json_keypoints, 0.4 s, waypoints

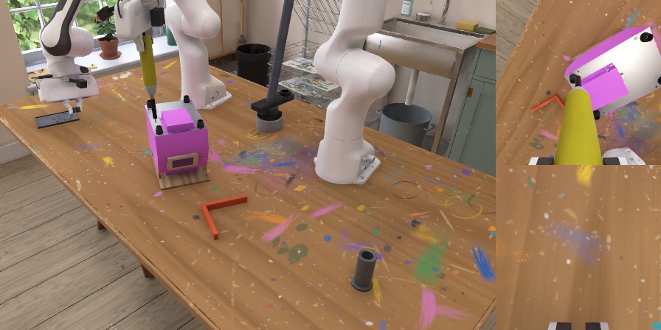R 544 -407 107, 11 50 -86, 98 11 18, 9. L 502 48 427, -1 1 -100, -82 -57 0, 34. Camera 1031 974 735, -58 -61 -54, -73 69 0
{"right": {"points": [531.0, -467.3, 210.5, 529.2, -409.0, 104.6, 558.0, -405.9, 109.9]}, "left": {"points": [502.6, 46.8, 546.8, 479.9, 33.1, 426.7, 524.0, 63.7, 426.8]}}

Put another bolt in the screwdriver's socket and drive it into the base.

{"right": {"points": [532.1, -553.4, 175.9, 520.9, -546.8, 55.7, 549.0, -537.3, 57.3]}, "left": {"points": [502.2, 46.5, 547.7, 493.3, 42.4, 427.7, 509.8, 53.8, 427.8]}}
